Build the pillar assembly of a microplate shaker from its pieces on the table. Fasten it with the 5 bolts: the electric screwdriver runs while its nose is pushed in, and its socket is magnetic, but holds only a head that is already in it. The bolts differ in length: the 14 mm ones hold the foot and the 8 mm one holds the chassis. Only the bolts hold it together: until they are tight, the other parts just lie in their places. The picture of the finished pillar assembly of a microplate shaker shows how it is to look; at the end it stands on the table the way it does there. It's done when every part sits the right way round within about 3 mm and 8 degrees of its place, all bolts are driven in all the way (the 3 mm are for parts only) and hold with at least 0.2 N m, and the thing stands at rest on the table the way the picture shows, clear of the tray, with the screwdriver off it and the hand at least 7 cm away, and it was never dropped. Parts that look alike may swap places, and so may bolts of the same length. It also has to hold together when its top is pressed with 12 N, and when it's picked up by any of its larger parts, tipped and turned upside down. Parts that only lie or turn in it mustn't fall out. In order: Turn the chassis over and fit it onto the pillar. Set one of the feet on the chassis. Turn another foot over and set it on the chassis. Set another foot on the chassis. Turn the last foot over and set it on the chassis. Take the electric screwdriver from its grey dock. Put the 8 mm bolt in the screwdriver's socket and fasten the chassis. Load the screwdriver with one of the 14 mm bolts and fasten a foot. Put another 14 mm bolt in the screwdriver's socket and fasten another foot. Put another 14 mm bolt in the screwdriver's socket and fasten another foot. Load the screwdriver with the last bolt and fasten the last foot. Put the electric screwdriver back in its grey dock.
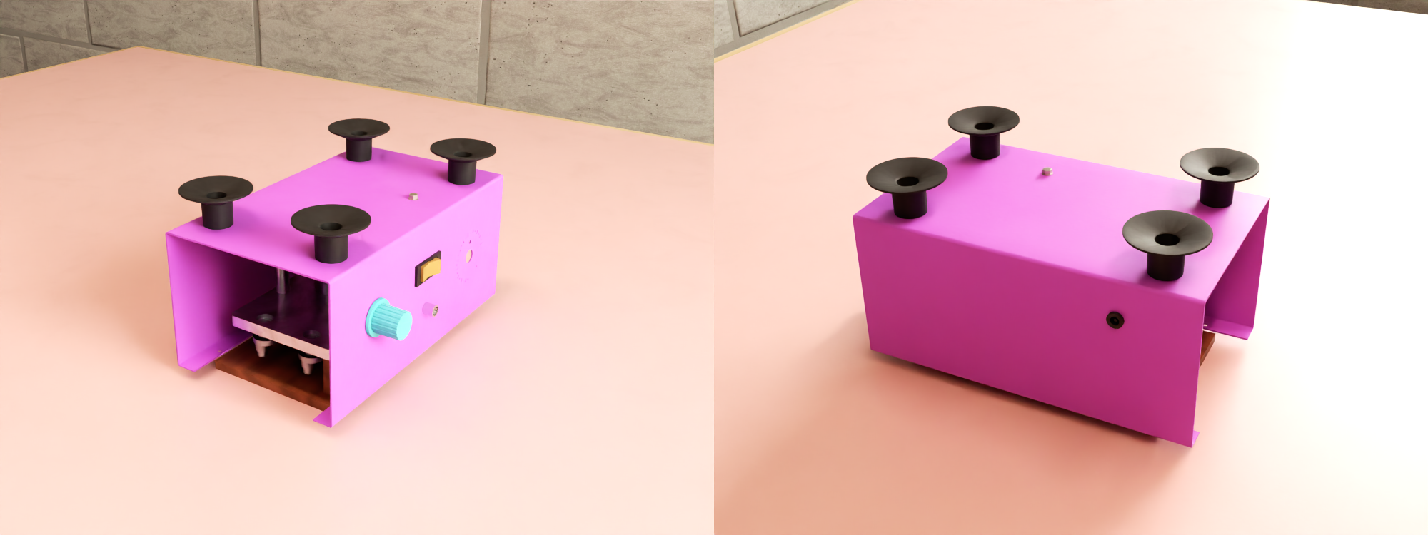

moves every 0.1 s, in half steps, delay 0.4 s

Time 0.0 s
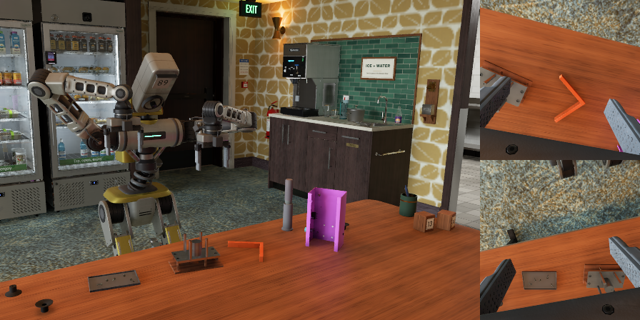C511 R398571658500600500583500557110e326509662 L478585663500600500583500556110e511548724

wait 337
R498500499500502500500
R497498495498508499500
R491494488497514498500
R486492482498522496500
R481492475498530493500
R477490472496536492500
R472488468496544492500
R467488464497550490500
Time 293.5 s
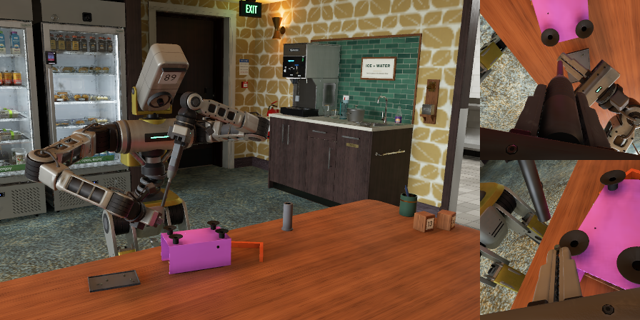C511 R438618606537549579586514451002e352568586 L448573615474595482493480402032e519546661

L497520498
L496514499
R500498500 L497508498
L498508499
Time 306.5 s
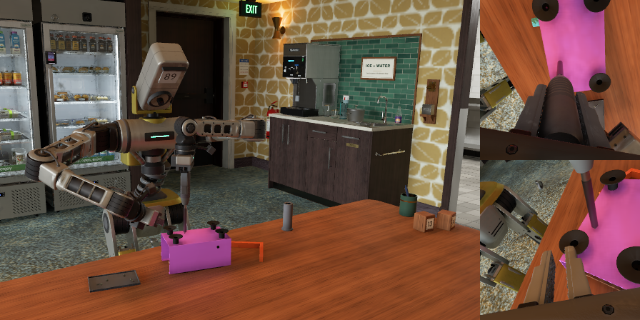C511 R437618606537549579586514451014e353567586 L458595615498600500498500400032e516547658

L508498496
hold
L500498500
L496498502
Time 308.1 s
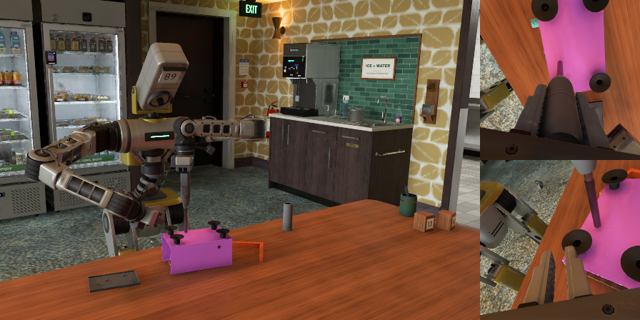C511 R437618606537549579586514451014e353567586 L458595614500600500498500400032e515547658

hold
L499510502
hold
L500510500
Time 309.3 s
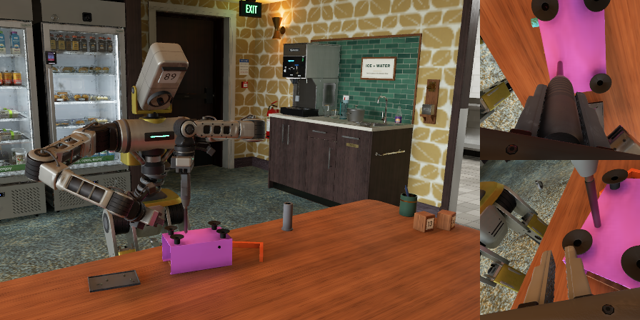C511 R437618607537549579586514451014e353567586 L458596614500600500498500400032e515548657

L498510503
hold
hold
hold
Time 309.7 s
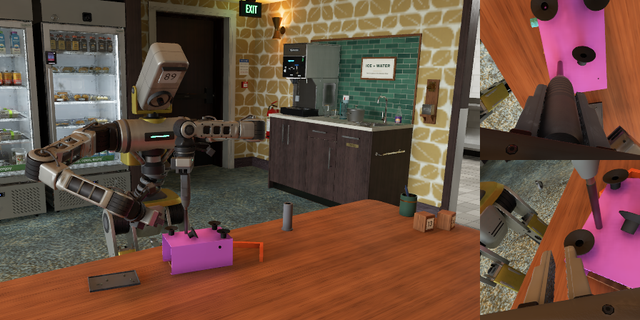C511 R437618607537549579586514451014e353567586 L458597614500600499498499400032e516548658

hold
hold
L499510502
L499512502
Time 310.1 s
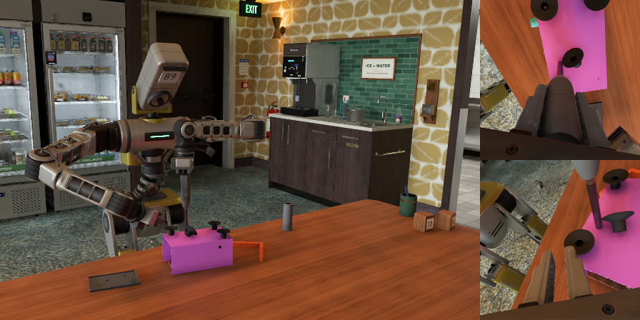C511 R437618607537549579586514451014e353567586 L458597614500600499498499400032e516548658

hold
hold
L498512503
hold
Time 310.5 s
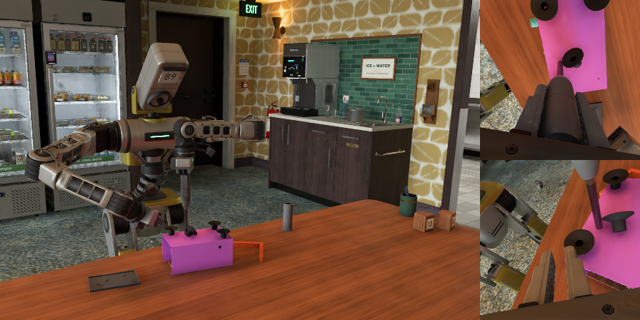C511 R437618607537549579586514451014e353567586 L458597614500600499498499400032e516548658

hold
hold
hold
hold
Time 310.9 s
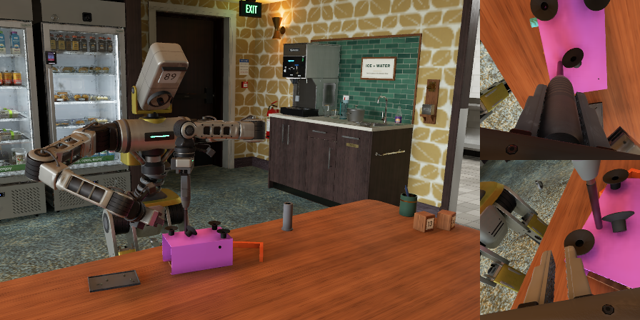C511 R437618607537549579586514451014e353567586 L458597614500600499498499400032e516548658

hold
hold
hold
hold
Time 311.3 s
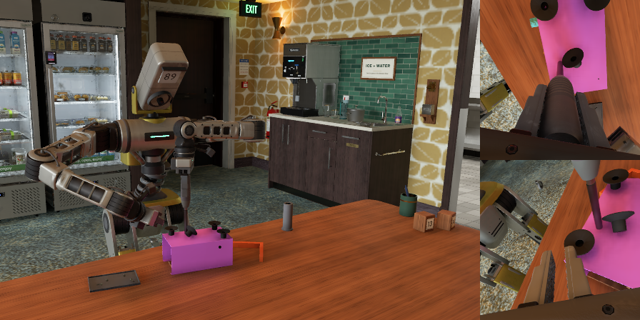C511 R437618607537549579586514451014e353567586 L458597614500600499498499400032e516548658

hold
hold
hold
hold
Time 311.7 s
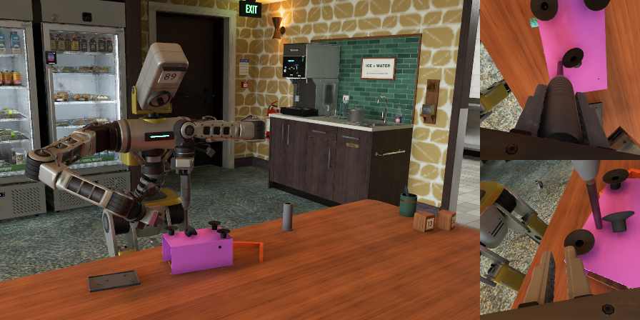C511 R437618607537549579586514451014e353567586 L458597614500600499498499400032e516548658

hold
hold
hold
hold
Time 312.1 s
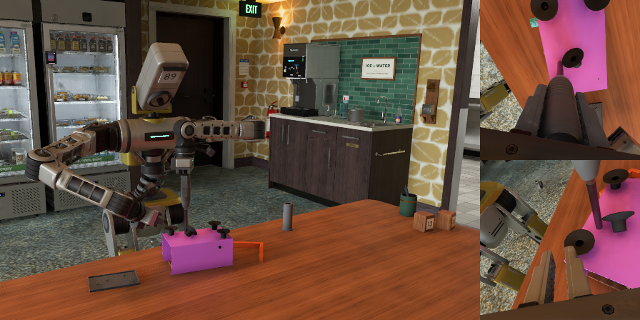C511 R437618607537549579586514451014e353567586 L458597614500600499498499400032e516548658

hold
hold
hold
hold
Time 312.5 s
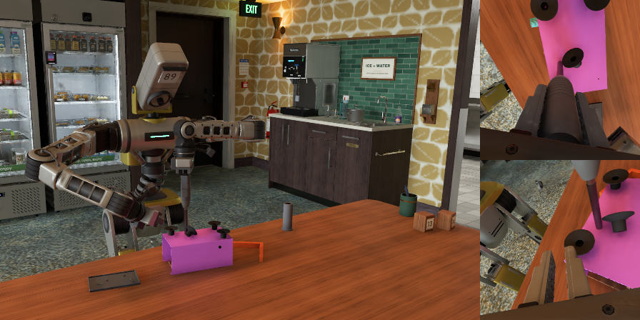C511 R437618607537549579586514451014e353567586 L458597614500600499498499400032e516548658

hold
hold
hold
hold
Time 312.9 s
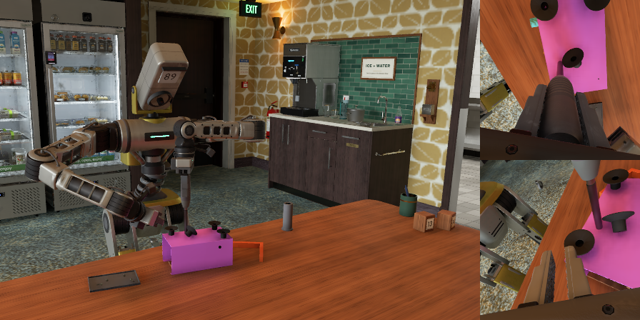C511 R437618607537549579586514451014e353567586 L458597614500600499498499400032e516548658

hold
hold
hold
hold
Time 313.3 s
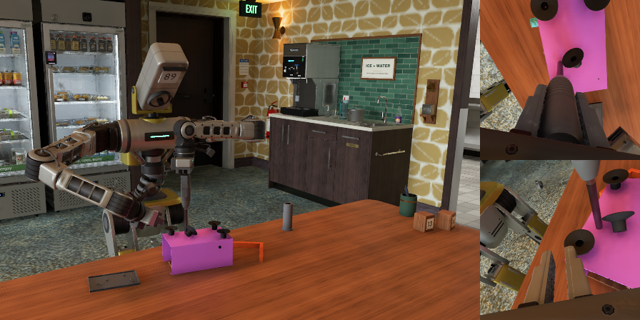C511 R437618607537549579586514451014e353567586 L458597614500600499498499400032e516548658

L496514502
hold
hold
L499512502
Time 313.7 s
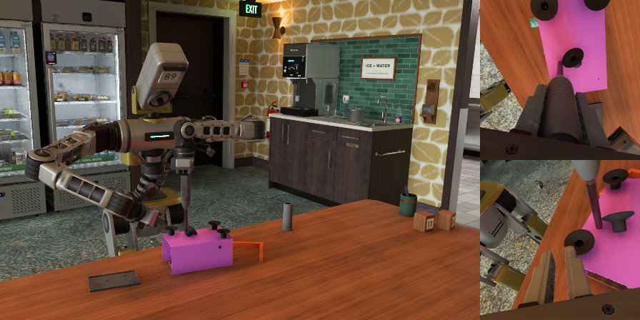C511 R437618607537549579586514451014e353567586 L458597614500600499498499400032e516548658

hold
hold
hold
hold
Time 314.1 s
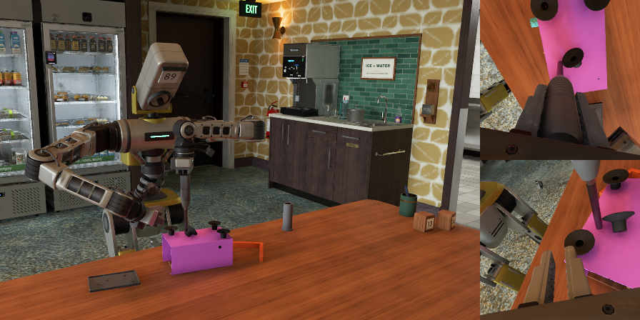C511 R437618607537549579586514451014e353567586 L458597614501600499498499400032e515548657

hold
hold
hold
hold
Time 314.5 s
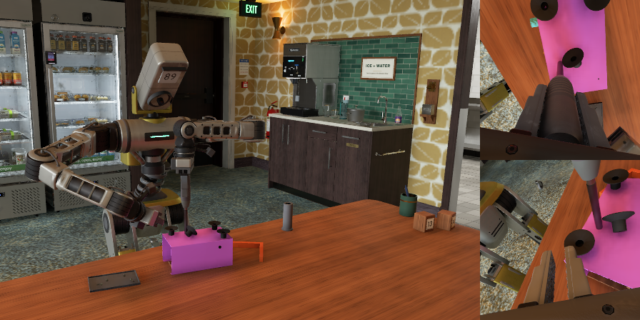C511 R437618607537549579586514451014e353567586 L458597614500600499498499400032e516548657

hold
L498508503
L498504503
L496502502
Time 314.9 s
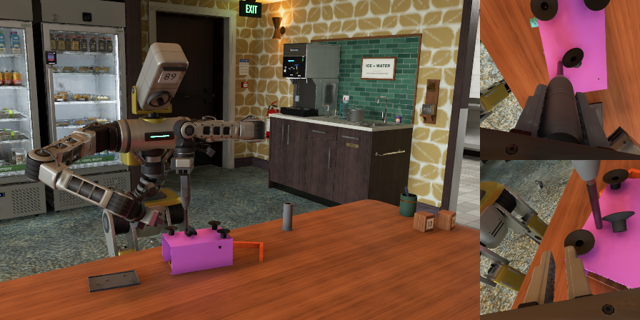C511 R437618607537549579586514451014e353567586 L458597614500600499498499400032e516548657

L496506502
L496510502
L498514503
L498514503
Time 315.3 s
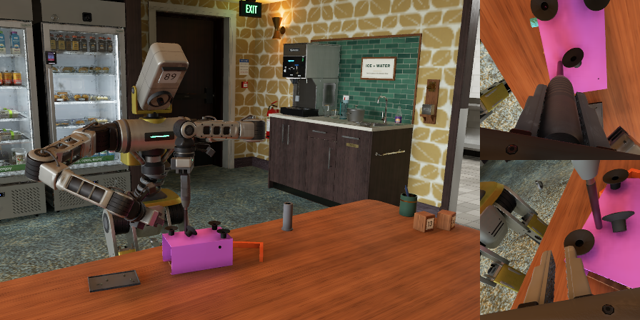C511 R437618607537549579586514451014e353567586 L458597614500600499498499400032e516548658

hold
hold
hold
hold
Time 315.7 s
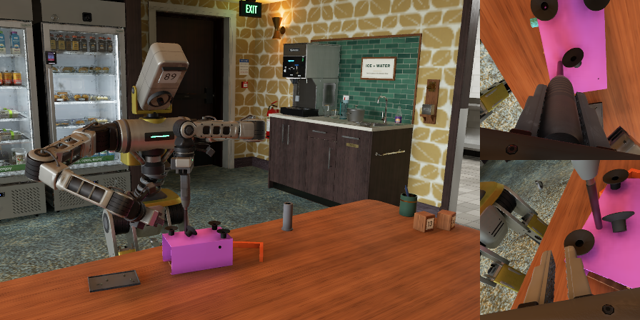C511 R437618607537549579586514451014e353567586 L458597614501600499498499400032e515548657

hold
hold
hold
L497512500
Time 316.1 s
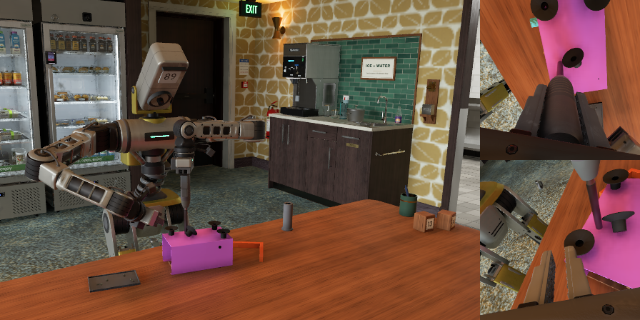C511 R437618607537549579586514451014e353567586 L458597614500600499498499400032e516548657

hold
hold
L498514503
hold
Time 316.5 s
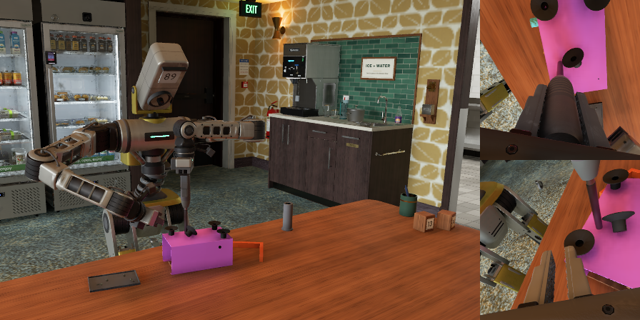C511 R437618607537549579586514451014e353567586 L458597614500600499498499400032e516548657

L498512503
hold
hold
hold
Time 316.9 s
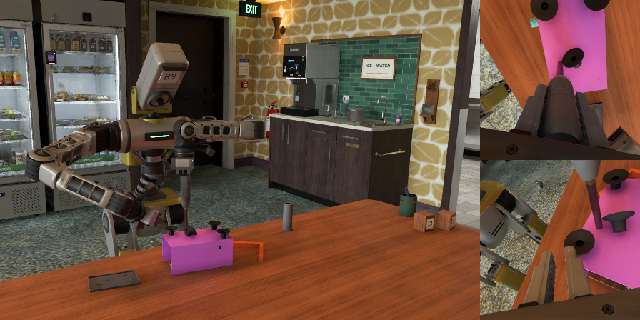C511 R437618607537549579586514451014e353567586 L458597614500600499498499400032e515548657

hold
hold
hold
L497514500
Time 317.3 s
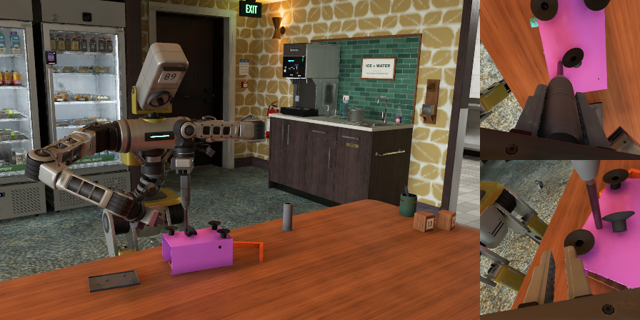C511 R437618607537549579586514451014e353567586 L458597614500600499498499400032e516548657

hold
hold
L498514503
hold
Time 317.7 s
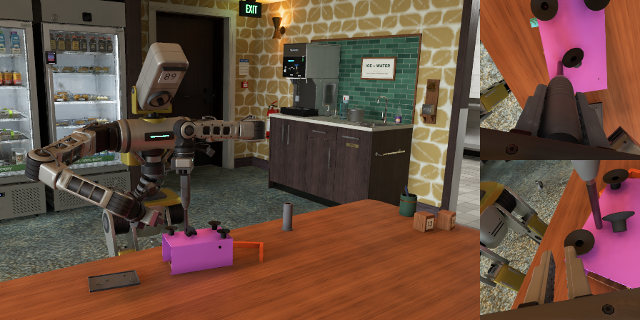C511 R437618607537549579586514451014e353567586 L458597614500600499498499400032e516548657

hold
hold
hold
hold
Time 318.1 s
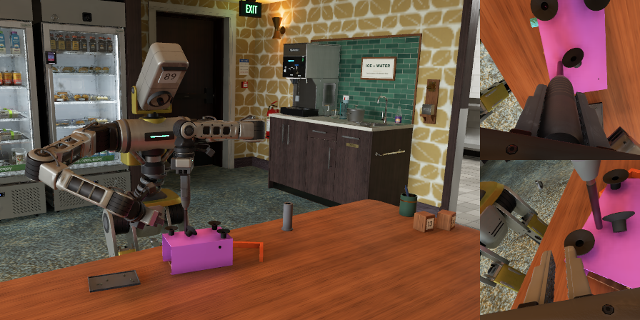C511 R437618607537549579586514451014e353567586 L458597614500600499498499400032e515548657

hold
hold
hold
hold
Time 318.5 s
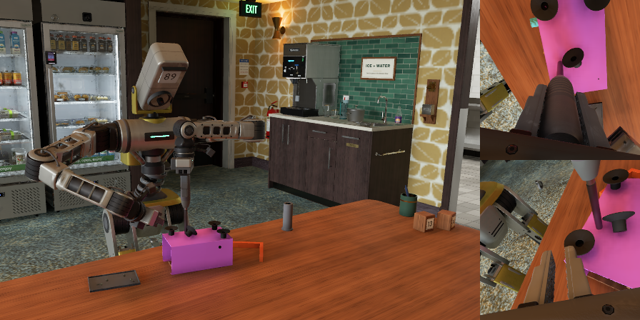C511 R437618607537549579586514451014e353567586 L458597614500600499498499400032e516548657

hold
L498512503
hold
hold
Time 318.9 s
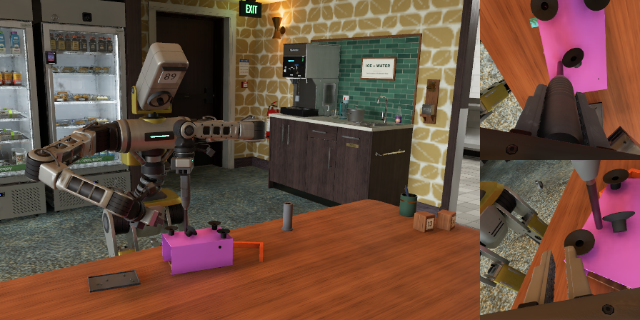C511 R437618607537549579586514451014e353567586 L458597614500600499498499400032e516548657

L497514500
hold
hold
L498514503
